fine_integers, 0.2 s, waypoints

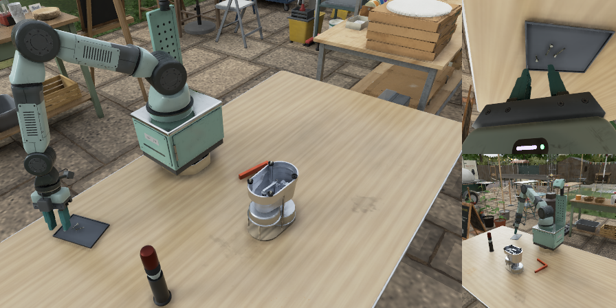R -35 -499 43, 15 -19 -97, 79 61 0, 36. Camera 862 -647 848, -54 57 -62, 75 66 -5
-3546,-49907,4339,12907,26155,-1582,3589

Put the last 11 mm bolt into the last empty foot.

-3641,-49935,3340,13021,26101,-1596,1289
